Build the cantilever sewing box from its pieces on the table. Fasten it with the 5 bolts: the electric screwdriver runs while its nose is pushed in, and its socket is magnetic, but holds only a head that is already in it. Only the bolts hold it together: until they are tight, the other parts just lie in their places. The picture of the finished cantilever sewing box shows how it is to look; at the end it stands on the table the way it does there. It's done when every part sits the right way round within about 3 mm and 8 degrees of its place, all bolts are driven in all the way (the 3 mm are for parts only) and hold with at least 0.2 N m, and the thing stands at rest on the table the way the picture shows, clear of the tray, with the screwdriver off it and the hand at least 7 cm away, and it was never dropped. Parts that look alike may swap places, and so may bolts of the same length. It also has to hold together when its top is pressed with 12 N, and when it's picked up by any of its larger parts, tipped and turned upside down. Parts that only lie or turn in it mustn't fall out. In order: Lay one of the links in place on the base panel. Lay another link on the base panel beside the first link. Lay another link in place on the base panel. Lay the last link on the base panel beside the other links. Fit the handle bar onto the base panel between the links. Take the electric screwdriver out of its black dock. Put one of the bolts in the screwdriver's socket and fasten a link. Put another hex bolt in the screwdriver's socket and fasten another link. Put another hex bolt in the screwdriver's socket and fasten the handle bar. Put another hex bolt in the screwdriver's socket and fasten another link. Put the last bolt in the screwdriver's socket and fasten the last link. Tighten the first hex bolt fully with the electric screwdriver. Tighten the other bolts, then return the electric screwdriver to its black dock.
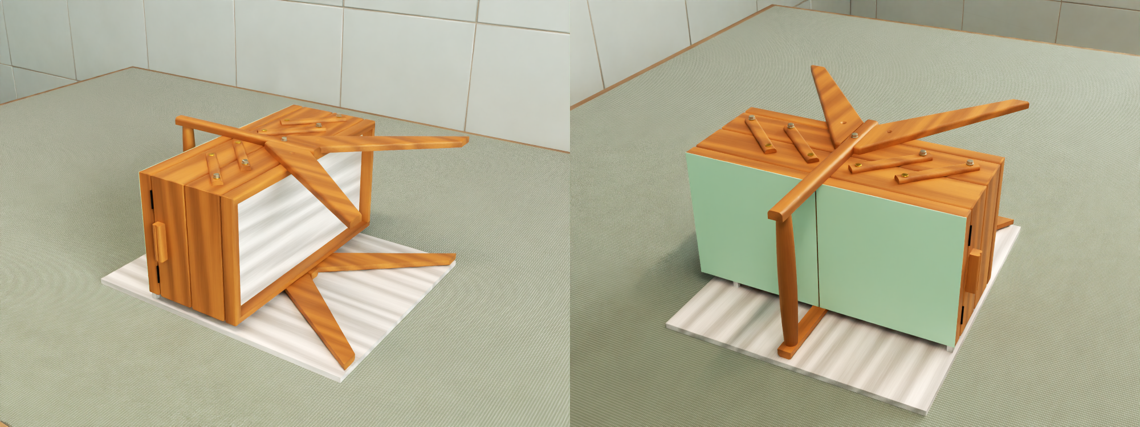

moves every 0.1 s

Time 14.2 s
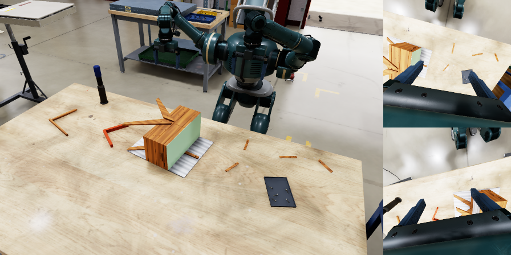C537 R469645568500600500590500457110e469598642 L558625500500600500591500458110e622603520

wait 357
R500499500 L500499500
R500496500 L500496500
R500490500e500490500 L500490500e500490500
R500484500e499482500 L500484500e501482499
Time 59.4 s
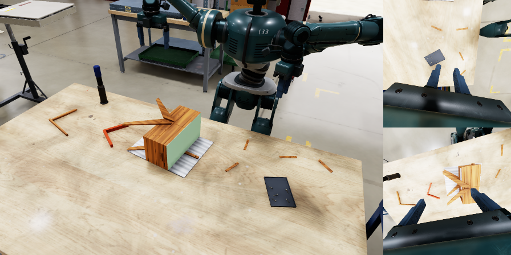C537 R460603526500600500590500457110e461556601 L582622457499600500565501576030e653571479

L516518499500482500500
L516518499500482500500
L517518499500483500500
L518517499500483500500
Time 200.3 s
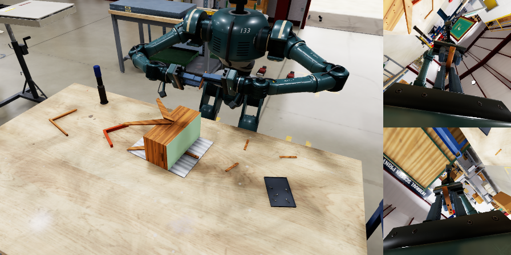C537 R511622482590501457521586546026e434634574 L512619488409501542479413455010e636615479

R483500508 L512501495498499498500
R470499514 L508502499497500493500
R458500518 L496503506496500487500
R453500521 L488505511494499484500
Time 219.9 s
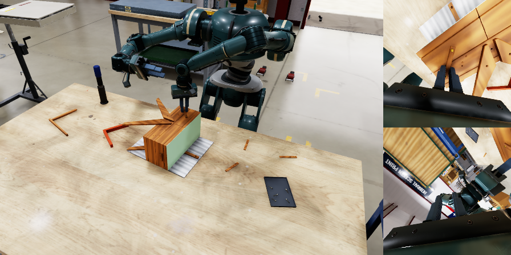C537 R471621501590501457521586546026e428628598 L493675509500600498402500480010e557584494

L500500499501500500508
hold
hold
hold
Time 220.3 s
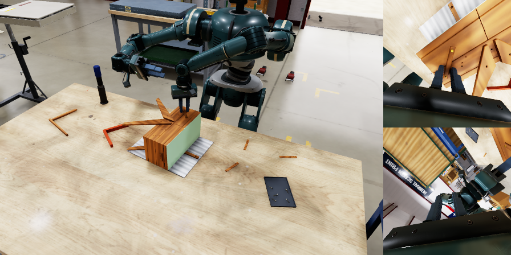C537 R471621500590501457521586546026e428628598 L493675509500600499402500480018e557585494

L500492500
L499483499
L500480499
L500482499
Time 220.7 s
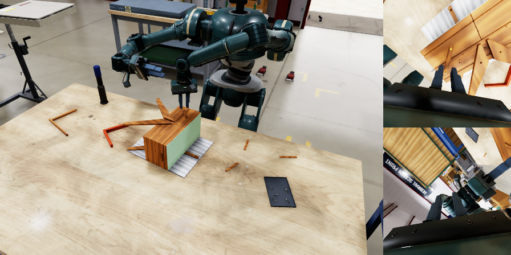C537 R471621501590501457521586546026e428628598 L493668509500600499402500480018e559582494

L500489500
hold
hold
L500500500
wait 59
L501500500500500500512
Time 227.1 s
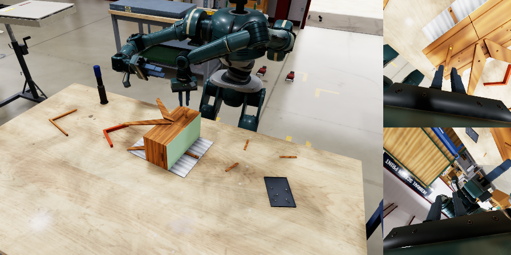C537 R471621500590501457521586546026e428628598 L493666509500600499402500480018e559580494

L507500498500503500500
L515499495500506500500
L524499492500510500500
L532499489500514500500
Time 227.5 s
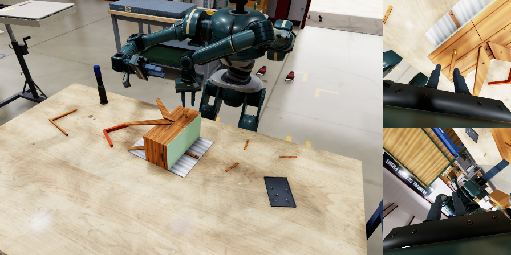C537 R471622501590501457521586546026e428628598 L499666507500600499401500489030e565578491

L537499487500517500500
L539500487500518500500
L540500488500517500500
L540500488500517499500
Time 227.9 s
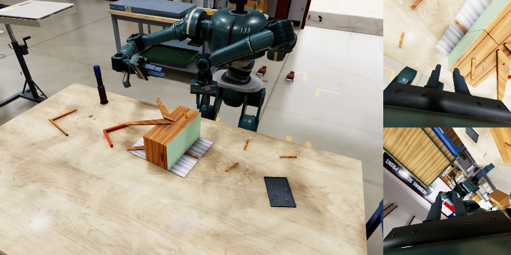C537 R471622500590501457521586546026e428628598 L516666501499600499401500515030e580576484

L540500488500517499500
L541502487500517500500
L541504487500517500500
L540506488500517499500
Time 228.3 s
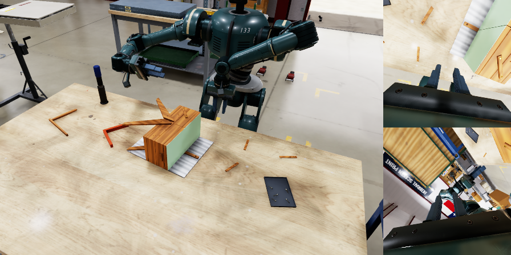C537 R471622500590501457521586546026e428628598 L534667496499600499409500541030e598576479

L541508489500517499500
L541509489500517500500
L541510489500517500500e544515499
L540511490500518499500e546523500
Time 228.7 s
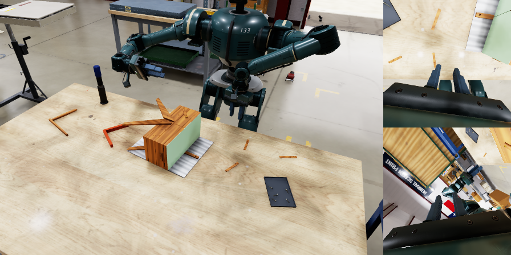C537 R471621501590501457521586546026e428628598 L553671491499600499423500563030e618580478

L539514490500518499500e547528503
L539516488500517500500e548531507
L539517488500517500500e547531512
L540519488500517499500e544529516
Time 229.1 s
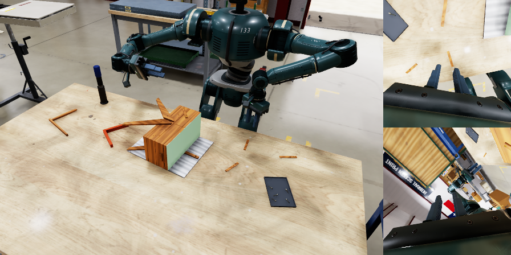C537 R471621500590501457521586546026e428628598 L570677486499600499442500582030e639593481

L539520488500517499500e542528520
Re500498500 L538520487499517500500
L540521486499518500500e534517524
L541522485500518500500
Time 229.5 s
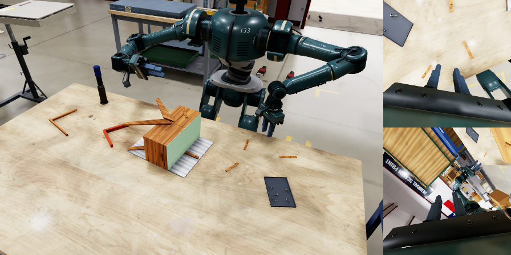C537 R471621501590501457521586546026e428628598 L587686480499600499466501594030e656603491

L541524487500517499500
L539524489500517499500e523514524
Re500499500 L536524490500517500500
L532524490500515500500e513507516
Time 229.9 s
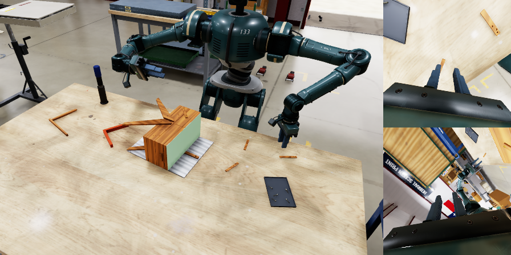C537 R471622500590501457521586546026e428629598 L605697475500600500491500600030e666608501

L521521493499510500500
L509519498
L502510500
L500504501
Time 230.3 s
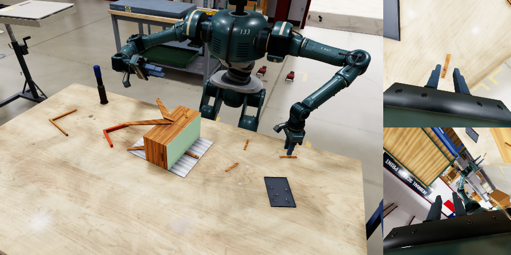C537 R471621500590501457521586546026e428629598 L611705473500600499500501600030e667610503

L499500500500500500500
hold
hold
hold
L500500500
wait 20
L500507499500501500500
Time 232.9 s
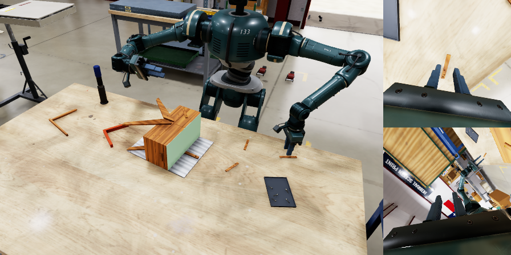C537 R471622500590501457521586546026e428629598 L611705473500600499500501600030e667610502

L499514498
L500517498e495508494
Re500500500 L501515499500501500500
L501511500e498507499
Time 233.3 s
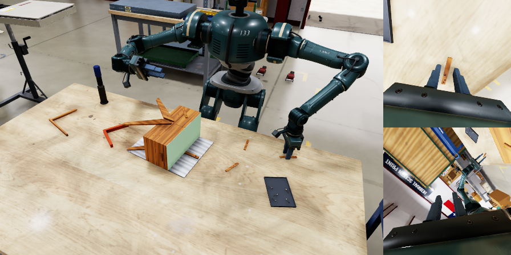C537 R471622500590501457521586546026e428629598 L611712473500600500502500600030e665612499

L500507500500500500500
L501504501
L499500499
hold
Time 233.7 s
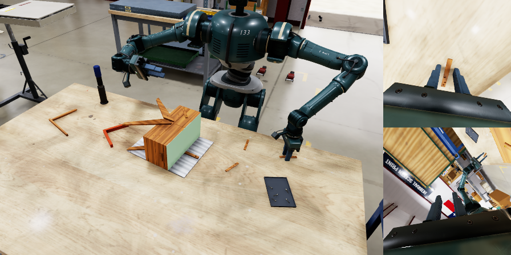C537 R471622500590501457521586546026e428629598 L611714472500600500502500600030e664613499

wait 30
L500500500500500500470
hold
hold
hold
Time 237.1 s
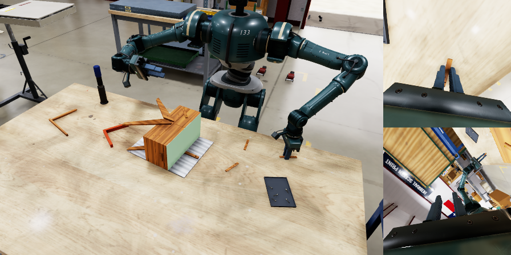C537 R471621500590501457521586546026e428629598 L611714472500600500502500600011e664613499

hold
hold
R500500500499500500503 L500499500
R503501499497500502500 L500489500
R505503498494500503495 L497477500501500501500
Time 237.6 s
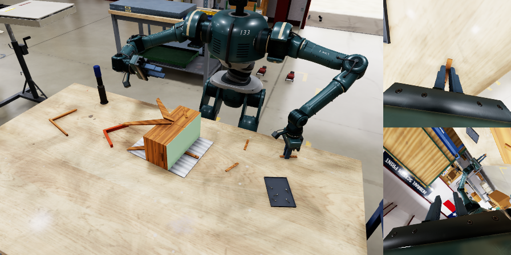C537 R472622500590501457520587545029e428630598 L611712472500600500502500600010e665613500

R508503498490500505500 L485470502504499506500
R510503497487500506500 L473468505507498511500
R513503496485500507500 L463469505509498514500
R514504496484500507500 L459471504510498515500
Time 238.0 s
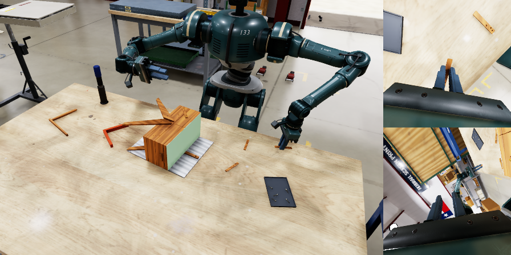C537 R476623499590501457512595527024e429632597 L600698474485599508500492600010e667611502

R514505496484500507500 L458471505510498515500
R514505496485500507500 L458470506510497516500
R513504496485500507500 L459469505510497516500
R512504495485500507500 L459469504510498516500
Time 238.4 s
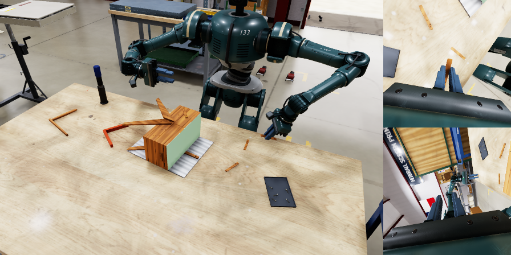C537 R482625497590500457502600503024e430636595 L581685476462590522500476597010e664610499

R512504495485500507500 L458468504510498516500
R513503495485500507500 L458467505510497515500e489496488
R513504496484500507500 L461467505510497515500
R513504496484500507500 L462468504510498516500
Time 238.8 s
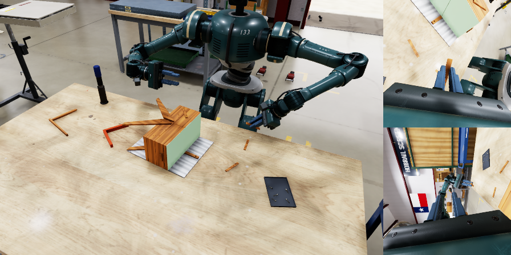C537 R488627495590500457491597479024e432640592 L563670478442575533504462593010e659609494

R513504496485500507500 L462469504510498516500
R514504495485500508500 L461468502510497516500
R514504496485500508500 L460467500510497516500
R513504496485500507500 L460466500510498515500
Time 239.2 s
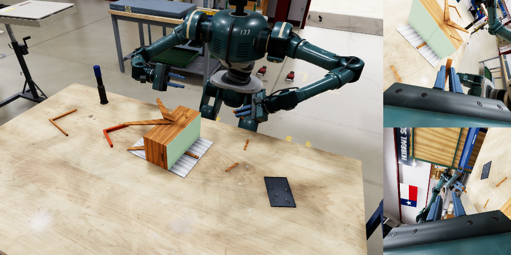C537 R494629493590500457480588457024e434644589 L545656479425553540511450586010e653611489

R513503496485500507500 L460466502510498515500
R513503495485500507500 L459466504510497516500
R513503496485500506500 L460466504510497516500
R511504497487500506500 L462466503510497515500e479510490
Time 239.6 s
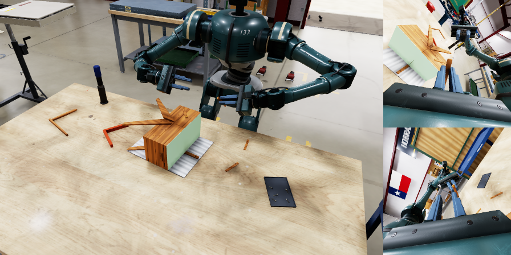C537 R500630492590499457471573438024e437648586 L527641481414527544521441578010e644616483

R508503498490500505500 L463468503510497515500
R505502499493500503500 L466471503509497514500
R503501500 L474478502507498511500
L483484501504499507500
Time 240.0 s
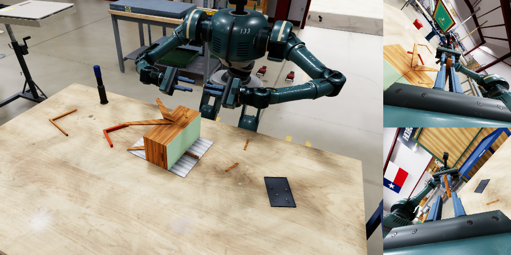C537 R503631491590499457468564431024e439649586 L513628482410504543531437571010e634622480

L492492500502499504500
R500500500
hold
hold
hold
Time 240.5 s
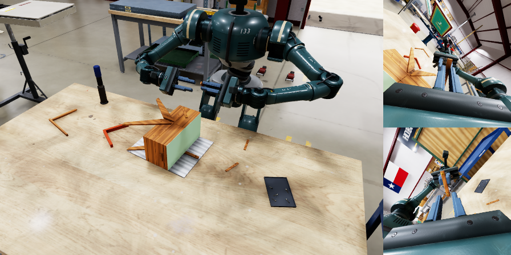C537 R503631491590499457468565431024e439649586 L511626482409500542532437570010e633623479

hold
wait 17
R507500497
R516500493499499500500
R522499490
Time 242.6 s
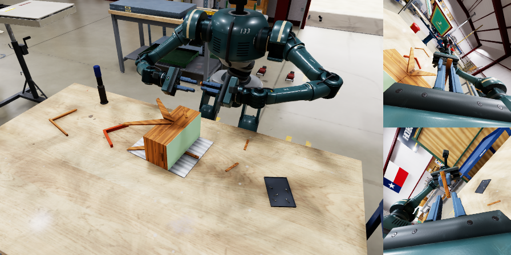C537 R505631490591499458468565431024e440650583 L511626482409500542532437570010e633623479

R522499490500499499500 L500500500
R516499493
R510500496500500500500
R505500498
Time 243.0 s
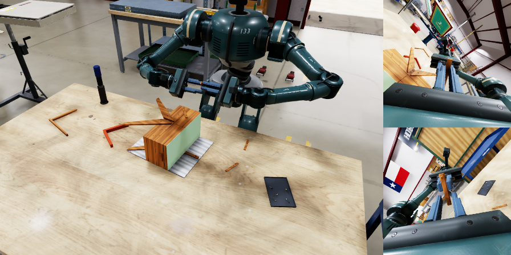C537 R513631486591498459470564430024e442651578 L511626482409500542532437570010e633623479

hold
hold
R499500500500500500476
hold
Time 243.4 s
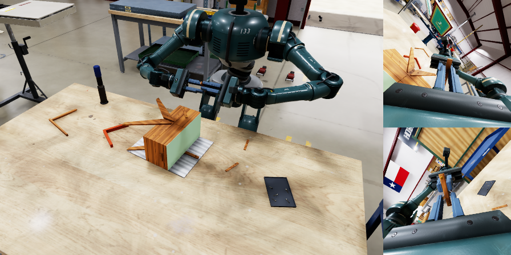C537 R514631486591498459470564430015e442651578 L511626482409500542532437570010e633623479

hold
hold
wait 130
R500500500500500500514
R500500500500500500504
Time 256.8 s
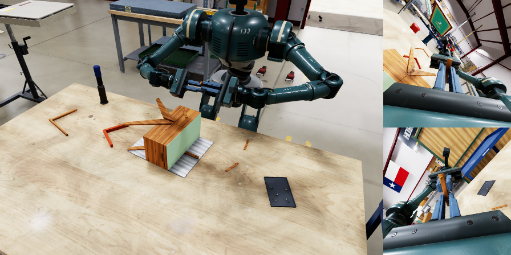C537 R514631486591498459469564430013e442651578 L511626482409500542533437570010e633623479

hold
hold
hold
R500500499
R500500499500500500485
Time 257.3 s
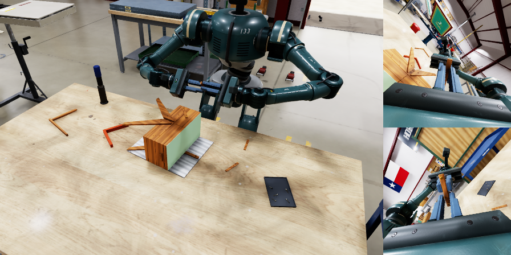C537 R514631486591498459469564430011e442651577 L511626482409500542532437570010e633623479

hold
hold
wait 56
L500500500500500500516
hold
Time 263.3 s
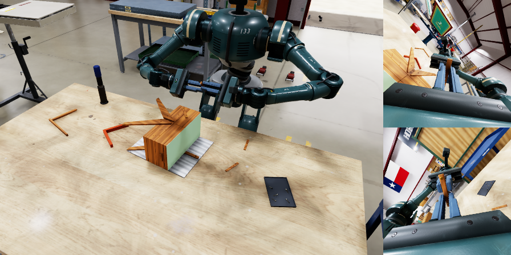C537 R514631486591498459469564430010e442651577 L511626482409500542532437570014e633623479

hold
hold
R499500501 L502500500
R492500504500500501500 L509500495
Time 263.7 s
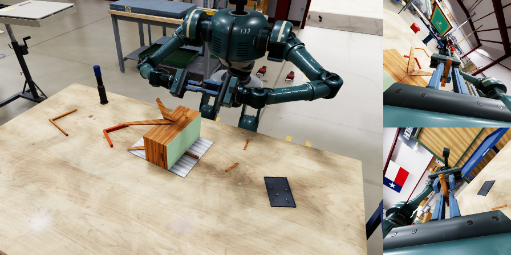C537 R514631486591498459469564430010e442651578 L511626482409500542532437570026e633623479

R485502508501500503500 L517501491500500499504
R485507507504501507500 L523506493501497494500
R490512505507502511500 L524510497501495488500
R493513504508502514500 L520513501500494485500
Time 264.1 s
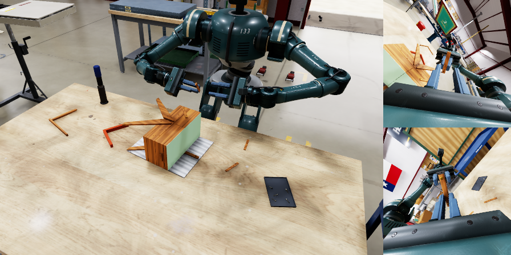C537 R508634489590510458462565434010e437646581 L520629479408508538523433571030e642619482

R493513504509502515500 L515515503500493484500
R493514504509502515500 L514515504500493483500
R493514503509502515500 L515515504500493483500
R492514504509502515500 L515516504500492484500e510472507
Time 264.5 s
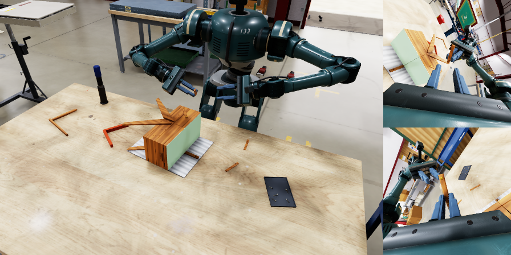C537 R505640490583536458445562444010e433636581 L527635481409531528498430572030e649608485

R492514504509502515500e493481495 L515517505501492484500
R492514505509502515500 L517518505501493483500e505473506
R491514505510502515500 L518520504501493483500
R491512504509501515500 L517520503500493483500
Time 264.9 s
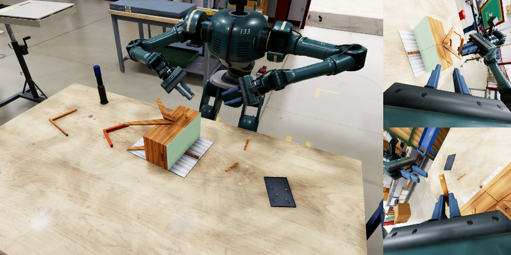C537 R501646492571559462430555455010e430629579 L534643483417553518473433569030e652597488

R493513505509501515500 L517524504500493483500
R492513504509502515500 L517525504500493483500e496486501
R492513505509502515500 L517526504501493483500e496495499
R492513505509502515500 L518528504501492483500e496500497
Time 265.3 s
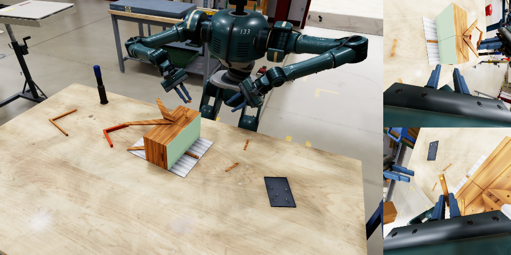C537 R498652494554578470418543463010e431624574 L542654485432572511450443565030e650591489

R491512505509502515500 L518529505500492483500e495503496
R491512505509502515500 L518531504500493484500e493507494
R491511504509502514500 L518532503501493483500e492511492
R491510504509502514500 L518532504501492483500e490513490
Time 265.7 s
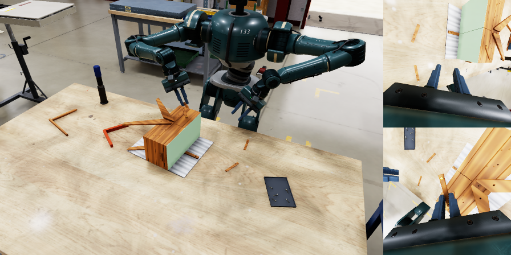C537 R494657496534592480409528471010e432619567 L550668486451587504430458558030e648594486

R490511505509502515500 L518533506500492483500
R490510506509502515500 L519534508500493484500e486513490
R490511506509502515500 L519535508500493484500
R490513505508502514500 L519535506500493484500
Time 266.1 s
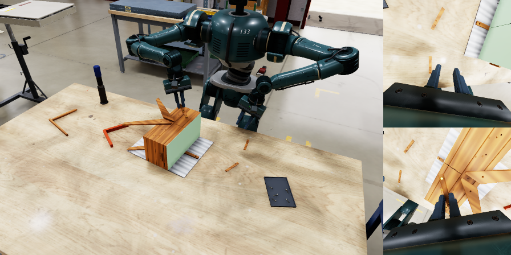C537 R489662499512599493403510477010e436616560 L559683489474597500416477549030e641599482

R492517505507501512500 L518536505500493483500e478516488
R496519503504501507500e505501493 L517537505501493484500
R499518501 L515535504501494487500e481521492
R500511501500500500500e500503500 L509529502500496492500
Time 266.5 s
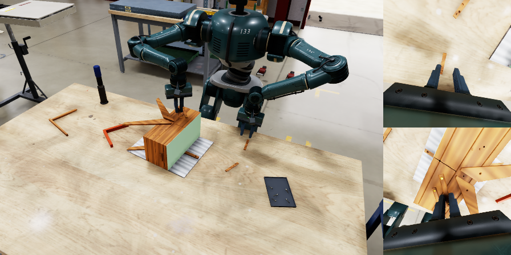C537 R487669500500600499402500479010e438617557 L566699491497600500408497539030e632607477

R500504501 L503522501
L500511500500500499500
hold
hold
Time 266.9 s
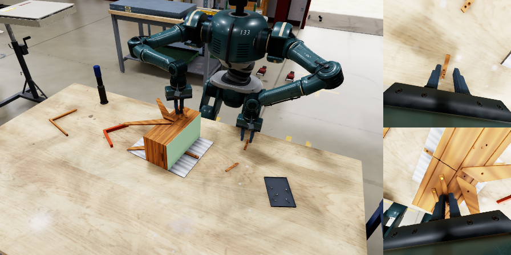C537 R487671500500600500402500479010e438617557 L567705492500600500408500538030e629611476

hold
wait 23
R500502499
R499506499500500501500
R499507499
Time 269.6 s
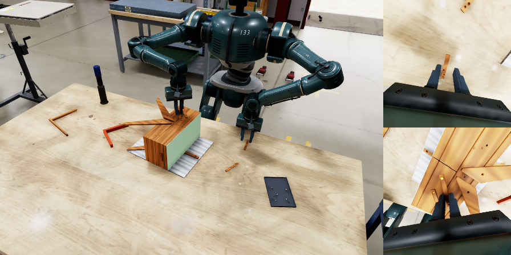C537 R487672500500600500402500479010e438617557 L567705492500600500408500538030e629611476

R500506499
R500504499
R500502499
R500502500
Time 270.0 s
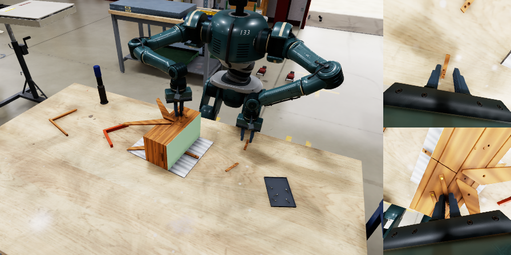C537 R487673499500600499402500479010e438618556 L567705492500600500408500538030e629611476

hold
R500501500
R499502500
hold
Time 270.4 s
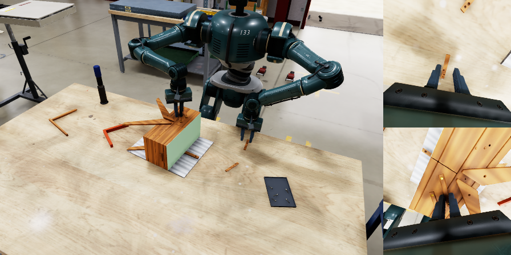C537 R487674499500600499402500479010e438619556 L567705492500600500408500538030e629611476

R500502500
R500502500
hold
R499502500
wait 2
